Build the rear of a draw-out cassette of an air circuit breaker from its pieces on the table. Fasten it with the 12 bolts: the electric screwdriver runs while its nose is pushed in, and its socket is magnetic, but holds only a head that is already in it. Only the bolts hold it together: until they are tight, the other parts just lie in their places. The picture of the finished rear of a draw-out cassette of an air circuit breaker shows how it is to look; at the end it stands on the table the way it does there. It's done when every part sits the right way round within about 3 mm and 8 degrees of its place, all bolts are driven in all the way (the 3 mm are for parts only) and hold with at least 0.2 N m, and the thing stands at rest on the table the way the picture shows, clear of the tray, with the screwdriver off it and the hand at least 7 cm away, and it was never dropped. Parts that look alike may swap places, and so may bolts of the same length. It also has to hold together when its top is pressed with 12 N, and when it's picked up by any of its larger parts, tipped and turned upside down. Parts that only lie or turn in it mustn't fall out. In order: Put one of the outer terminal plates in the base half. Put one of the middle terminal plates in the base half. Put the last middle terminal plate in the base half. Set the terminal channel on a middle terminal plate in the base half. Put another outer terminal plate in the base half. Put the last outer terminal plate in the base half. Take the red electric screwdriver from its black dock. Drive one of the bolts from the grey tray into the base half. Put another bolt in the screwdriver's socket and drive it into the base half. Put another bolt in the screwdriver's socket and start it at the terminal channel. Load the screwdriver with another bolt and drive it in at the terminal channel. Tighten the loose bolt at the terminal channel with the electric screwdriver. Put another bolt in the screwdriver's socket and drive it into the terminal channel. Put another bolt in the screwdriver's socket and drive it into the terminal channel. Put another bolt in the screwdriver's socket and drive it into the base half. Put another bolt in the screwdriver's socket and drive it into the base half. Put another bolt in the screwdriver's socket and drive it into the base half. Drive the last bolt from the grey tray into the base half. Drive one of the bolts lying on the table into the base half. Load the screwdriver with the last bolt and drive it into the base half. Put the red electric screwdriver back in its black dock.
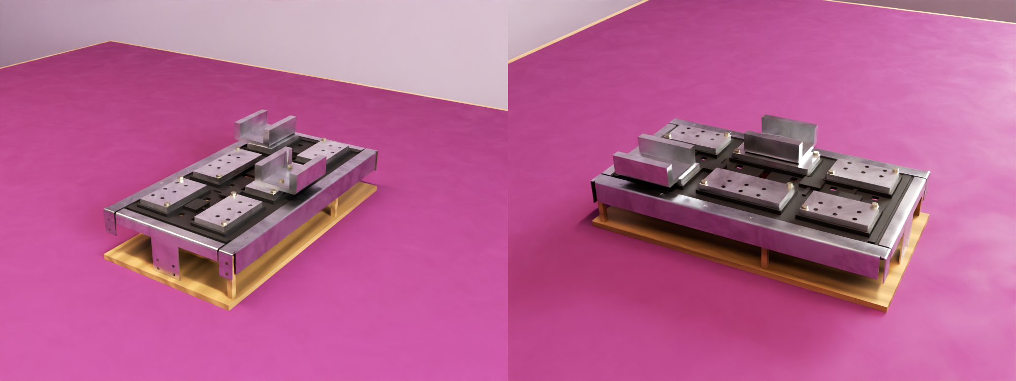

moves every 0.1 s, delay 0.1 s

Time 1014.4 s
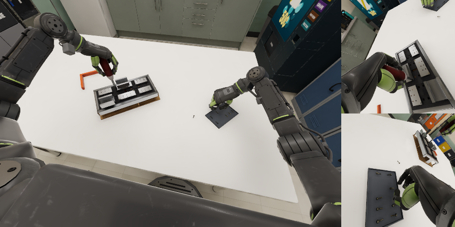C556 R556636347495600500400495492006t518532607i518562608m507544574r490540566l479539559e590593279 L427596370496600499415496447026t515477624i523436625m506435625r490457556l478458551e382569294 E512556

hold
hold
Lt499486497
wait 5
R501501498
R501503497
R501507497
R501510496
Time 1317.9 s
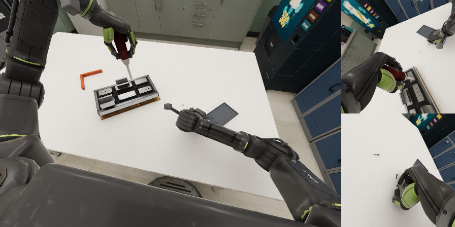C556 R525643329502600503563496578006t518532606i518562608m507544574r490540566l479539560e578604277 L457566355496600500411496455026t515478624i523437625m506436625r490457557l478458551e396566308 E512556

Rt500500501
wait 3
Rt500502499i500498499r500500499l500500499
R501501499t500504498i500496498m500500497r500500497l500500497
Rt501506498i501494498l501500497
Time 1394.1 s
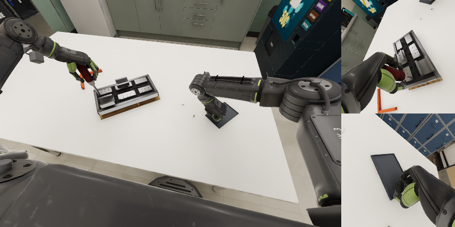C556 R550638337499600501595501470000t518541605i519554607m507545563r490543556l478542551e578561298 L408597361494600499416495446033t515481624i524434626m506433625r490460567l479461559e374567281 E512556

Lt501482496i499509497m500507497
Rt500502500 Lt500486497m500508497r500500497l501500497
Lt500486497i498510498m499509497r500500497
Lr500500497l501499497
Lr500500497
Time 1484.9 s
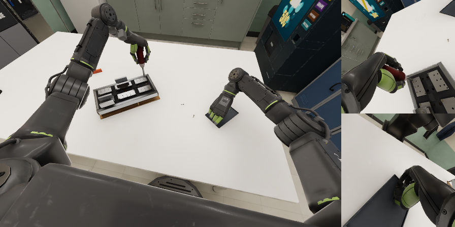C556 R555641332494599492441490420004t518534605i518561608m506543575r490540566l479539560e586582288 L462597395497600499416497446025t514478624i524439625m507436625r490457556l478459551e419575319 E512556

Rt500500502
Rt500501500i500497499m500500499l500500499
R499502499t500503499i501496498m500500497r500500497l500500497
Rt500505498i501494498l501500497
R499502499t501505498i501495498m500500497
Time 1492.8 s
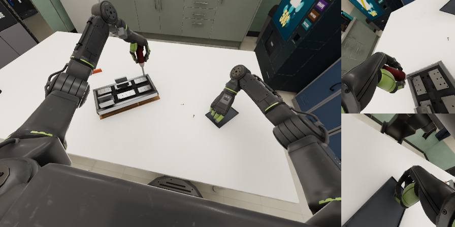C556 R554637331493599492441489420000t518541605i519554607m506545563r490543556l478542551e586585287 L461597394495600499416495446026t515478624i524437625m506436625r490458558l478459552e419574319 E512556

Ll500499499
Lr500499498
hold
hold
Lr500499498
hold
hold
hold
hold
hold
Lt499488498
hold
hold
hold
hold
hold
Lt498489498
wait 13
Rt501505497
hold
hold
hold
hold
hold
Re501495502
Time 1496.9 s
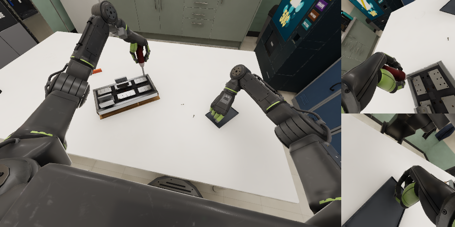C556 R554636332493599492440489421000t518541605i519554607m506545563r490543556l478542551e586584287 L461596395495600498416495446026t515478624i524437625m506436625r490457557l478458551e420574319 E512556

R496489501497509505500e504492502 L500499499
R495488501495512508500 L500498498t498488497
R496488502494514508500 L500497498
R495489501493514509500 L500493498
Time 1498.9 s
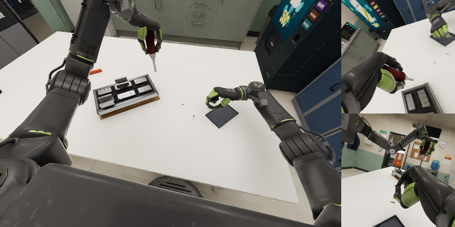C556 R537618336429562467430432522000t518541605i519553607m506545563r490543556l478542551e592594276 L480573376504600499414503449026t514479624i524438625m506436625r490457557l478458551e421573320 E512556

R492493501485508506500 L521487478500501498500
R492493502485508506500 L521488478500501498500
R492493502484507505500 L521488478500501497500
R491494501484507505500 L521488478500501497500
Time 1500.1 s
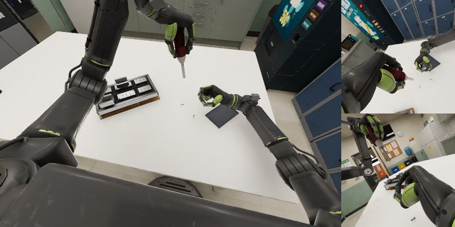C556 R526609339409515461458460582000t518541605i519553607m506545563r490543556l478542551e591606265 L507560349516599499413514453026t514479624i524438625m506436625r490457557l478458551e434574322 E512556

R493495501482501505500 L517490482500501497500
R492495500482500505500 L512492487
R492495500483500505500 L507495492500500499500
R492494500484500504500 L502497495500500499500t501487498
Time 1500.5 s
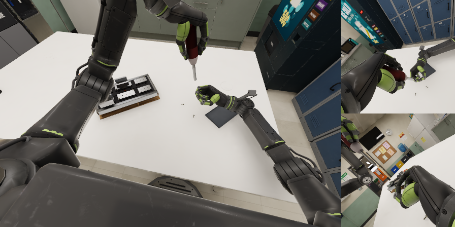C556 R523607340408497461462480590000t518541606i519553607m506545563r490543556l478542551e590608263 L514556341520598499413517454026t514479624i524438625m506436625r490457557l478458551e439572323 E512556

R492495500486499504500e495505498
R494496500490499503500 L500498499t501487497
R496496499493499502500
R498497499
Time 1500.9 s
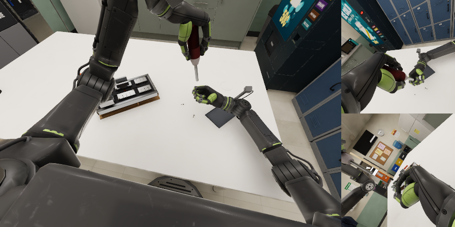C556 R520604340409483462462497592000t518541606i519553607m506545563r490543556l478542551e589609262 L515556340520598499413518454026t514479624i524438625m506436625r490457557l478458551e439573323 E512556

R499498499499500500500
hold
hold
hold
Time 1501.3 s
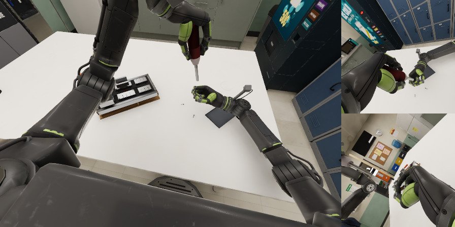C556 R520604340409481462461500592000t518541606i519553607m506545563r490543556l478542551e589609262 L516556340520598499413518454026t514479624i524438625m506436625r490457557l478458551e439572323 E512556

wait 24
L500499499
L501502499501502502500
L504506499501503504500
L509513500502506508500
L514520501502508512500
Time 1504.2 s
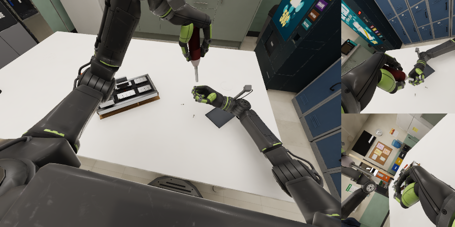C556 R520604340409481462461500592000t518541606i519553607m506545563r490543556l478542551e589609262 L516557340518598499411515457026t514479624i524438625m506436625r490457557l478458551e440572323 E512556

L515525501502508512500
L513525500502508511500e507496501
L508518499501506508500e500493501
L503509499501503504500i498508498
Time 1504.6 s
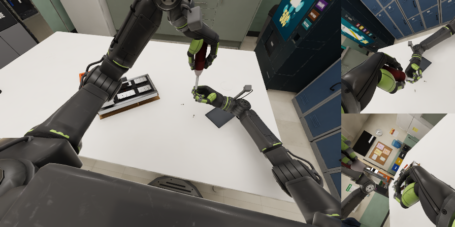C556 R520604340409481462461500592000t518541606i519553607m506545563r490543556l478542551e589609262 L522568341500600501405500468026t515479624i524438625m506436625r490457557l478458551e444571324 E512556

L500503499
hold
Li499508497
hold
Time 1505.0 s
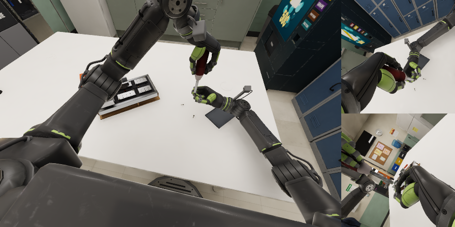C556 R520604340409481462461500592000t518541606i519553607m506545563r490543556l478542551e589609262 L523572341497600501405497470026t514479624i523438625m506436625r490457557l478458551e444571324 E512556

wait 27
R500497500
R500495501501500500500
R500494502502500500500
R500495502502500500500
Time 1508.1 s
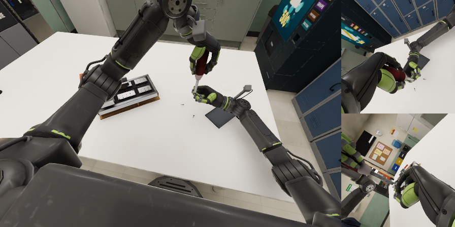C556 R520604340409482462461499592000t518541606i519553607m506545563r490543556l478542551e589609263 L523572341497600501405497470026t515479624i524438625m506436625r490457557l478458551e444571324 E512556

R500496501
R500496500
hold
R499498499
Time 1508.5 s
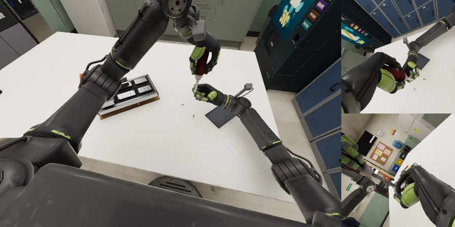C556 R520602341409482462461498592000t518541606i519553607m506545563r490543556l478542551e589609264 L523572341497600501405497470026t515479624i524438625m506436625r490457557l478458551e444571324 E512556

R498498499
R498498498
hold
R500498498
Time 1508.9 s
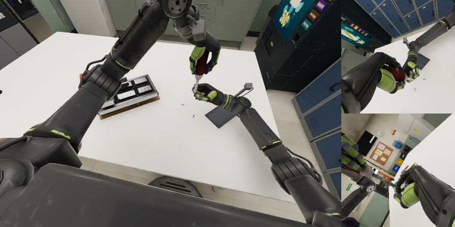C556 R520602341409482462461498592000t518541606i519554607m506545563r490543556l478542551e589609264 L523572341497600501405497470026t515479624i524438625m506436625r490457557l478458551e444571324 E512556

R501498499
R501497500
hold
R498498500
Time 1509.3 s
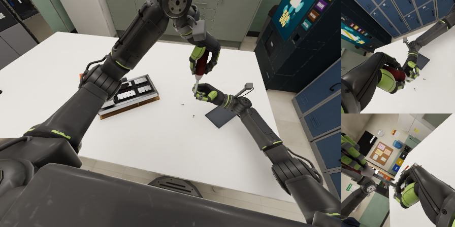C556 R520602341409482462461498592000t518541606i519554608m506545563r490543556l478542551e589609263 L523572341497600501405497470026t515478624i524438625m506436625r490457557l478458551e444571324 E512556

hold
R498497498
Ri501497498 Li499507498
R501498498
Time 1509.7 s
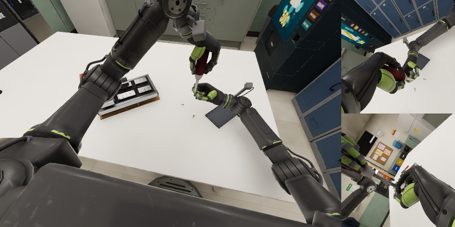C556 R520601341409482462461498592000t518541606i519554608m506545563r490543556l478542551e589609263 L523572341497600502405497470026t514479624i524438625m506436625r490457557l478458551e444571324 E512556

Rt502505497
R499498499
R499499500
R499501500
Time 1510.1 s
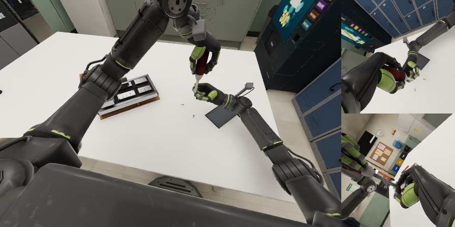C556 R520601341409482462462498592000t518541606i519554607m506545563r490543556l478542551e589609263 L523572341497600501405497470026t515478624i524438625m506436625r490457557l478458551e444571324 E512556

R499502500 Lt501487498
R499503499
R500502499
Rt500505497 Lm500507496
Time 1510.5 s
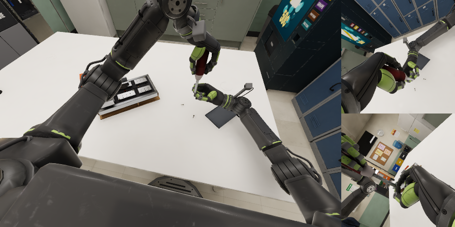C556 R520602341409482462461498592000t519541606i519554607m506545563r490543556l478542551e588609264 L523572341497600502405497470026t515478624i524438625m506436625r490457557l478458551e444571324 E512556

hold
hold
hold
hold
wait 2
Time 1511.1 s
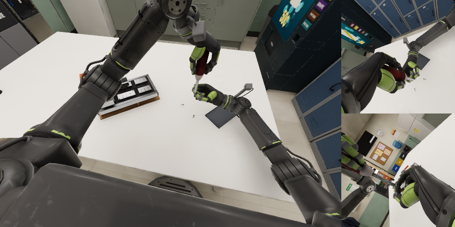C556 R520602341409482462461498592000t519541606i519554607m506545563r490543556l478542551e588609264 L523572341497600502405498470026t515478624i524438625m507436624r490457557l478458551e444571324 E512556

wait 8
Lm500507497
hold
hold
Lt502487497
hold
Lm499507497
Li498508497
hold
hold
hold
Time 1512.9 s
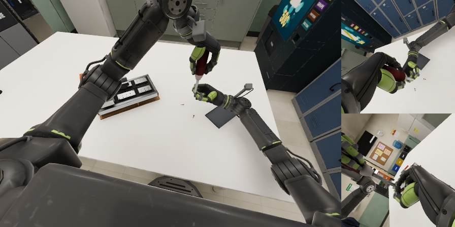C556 R520602341409482462461498592000t519541606i519554607m506545563r490543556l478542551e588609263 L523572341497600502405497470026t515478624i523437625m506436624r490457557l478458551e444571324 E512556

Lt501487497
hold
hold
Li499508498
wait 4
Rt500505497
Rt500503498i500498499
Rt500501500i500499500 Lt500487497
Rt500498500i500502500
Rt500496500i500504500
R499499499t500495500i500505500
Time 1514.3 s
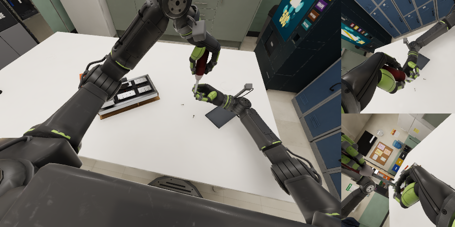C556 R520603341409482462461498592000t519540606i519554607m506545563r490543556l478542551e588609264 L523572341497600502405497470026t515478624i524437625m506436624r490457557l478458551e444571324 E512556

Ri499504500m500499503r500499502l500499502
Rt499497500i499503500m500498507r500497504l501498503
Rm500498507r500498506l501498506
Rm500499507r500499504l500500504
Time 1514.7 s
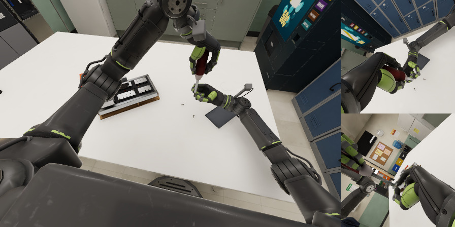C556 R520603341409482462461498592001t519536606i519559607m506544566r490542558l478541553e588609264 L523572341497600501405497470026t515478624i524438625m506436624r490457557l478458551e444571324 E512556

Rt499499501m500500505r500500502l500500503
Rm500500502r500500502l500500502
Rm500501502
R500499499r500500502
R501499500r500500502l500500501
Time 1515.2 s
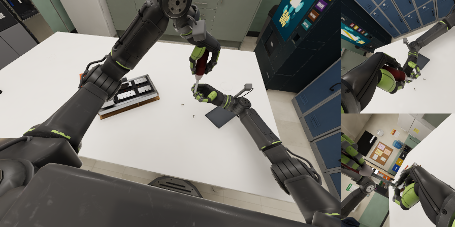C556 R520603341409482462461498592003t518534607i518560607m506543573r490541563l478540558e588609264 L523572341497600501405497470026t515478624i524438625m506436624r490457557l478458551e444571324 E512556

R503501500501500500500r500500502l501499501
R507503502504500497500t500503498i500498499r500500501 L499498500
R510506503508500493500t500504498i500497499m500500497r500500497l501500498 L498497500
R511509503516500486500t501505497i501496498 L496495502
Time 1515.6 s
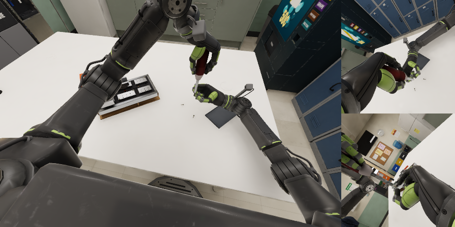C556 R522604342409484461461496592003t518534606i518560607m506544574r490540565l479539559e588608264 L523572341497600501405497470026t515478624i524438625m506436624r490457557l478458551e444571324 E512556

R510512502523500479500t500502499i500498499m500500497l501500497 L490494504500499500500
R507513500529498473500t500498502i500501502m500499500l500500499 L480495509500498500500
R503514499532496470500t499495502i499504502m500500503r500500502l500500502 L470497514500497500500
R500516498532493468500m500500503r500501503l500500502 L461500519500496500500
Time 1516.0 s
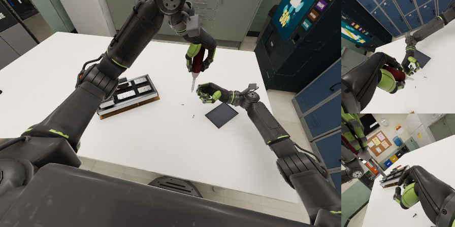C556 R526611343411523462457479588000t518538605i519557606m507544571r490540562l479539556e592604267 L518571344497600501405497469026t515478624i524438625m506436624r490457557l478458551e441570324 E512556

R498518497531491467500r500500502l500500502e513483507 L457502522500495500500m500506498
R497519496530489467500t500499500m500500501r500500502l500500502 L456505523500495500500e467503494
R496520496528487467500 L456507523500496500500
R495522496525485466500l500500501 L456508523500496500500
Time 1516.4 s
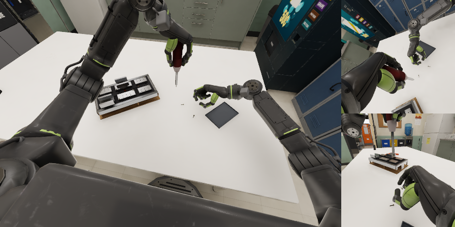C556 R527621343440576476433469568003t517534606i518561608m507544574r490541565l479539559e598597269 L501572353497600501407497463026t515478624i524438625m506436625r490457557l478458551e428572322 E512556

R494522496522485468500 L456508523500496500500
R495519496517488473500 L456508523500496501500
R497515496512491480500 L457509523500496501500
R499510497507495489500 L458510523500495500500
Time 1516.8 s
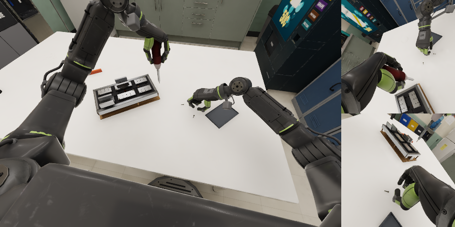C556 R527631342485599497411488544004t517533606i518561608m507543574r490540566l479539560e598591273 L482577364497600500410497457026t515478624i524438625m506436625r490457557l478458551e416573318 E512556

R501504498502498496500 L460512522500495500500
R501501499 L459514521501496501500
R501499500500500500500 L461516520501496501500
R500499499 L465517517500496500500
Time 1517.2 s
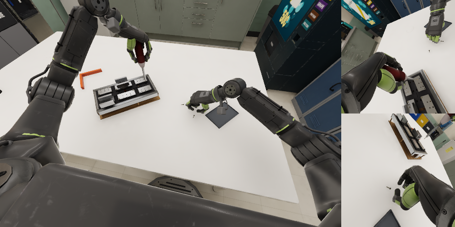C556 R527634342496600502408495539004t517533606i518561608m507543574r490540566l479539560e598591274 L464583374496600500413497451026t515478624i524438625m506436625r490457557l478458551e408575314 E512556

L473515513500497500500
L483510508i499508497
L492504504501499500500
L498500501
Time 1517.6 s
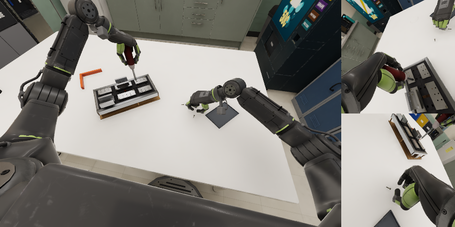C556 R527634342496600502408495539004t517533606i518561608m507543574r490540566l479539560e598591274 L452590381497600500415497448026t514478624i524438625m506436625r490457557l478458551e404576311 E512556

L500499499
hold
hold
hold
hold
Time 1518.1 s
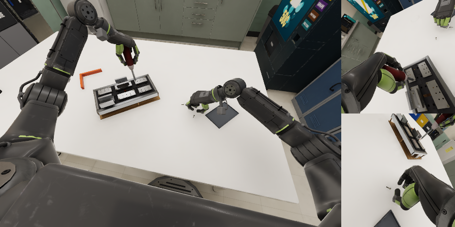C556 R527634342495600502408495539004t517533606i518561608m507543574r490540566l479539560e598591274 L451591381497600500415497447026t515478624i524438625m506436625r490457556l478458551e404576311 E512556

hold
hold
hold
hold
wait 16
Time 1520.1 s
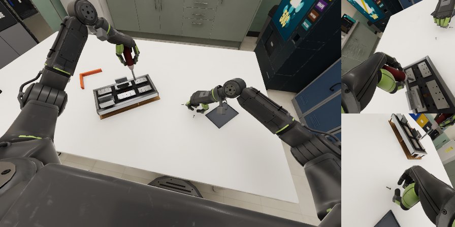C556 R527634342495600502408495539004t517533606i518561608m507543574r490540566l479539560e598591274 L451591381497600500415497447026t515478624i524438625m506436625r490457557l478458551e404576311 E512556

hold
hold
hold
hold
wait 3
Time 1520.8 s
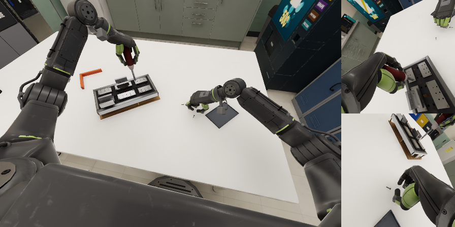C556 R527634342495600502408495539004t517533606i518561608m507543574r490540566l479539560e598591274 L451591381497600500415497447026t515478624i524438625m506436625r490457556l478458551e404576311 E512556

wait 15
Li498508498
hold
hold
hold
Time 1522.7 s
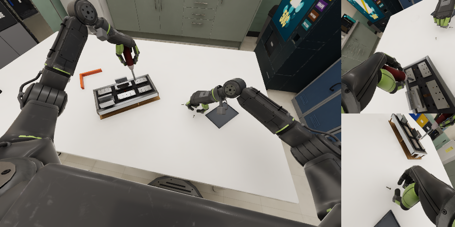C556 R527634342495600502408495539004t517533606i518561608m507543574r490540566l479539560e598591274 L451591381497600500415497447026t514478624i524438625m506436625r490457557l478458551e404576311 E512556

hold
hold
hold
hold
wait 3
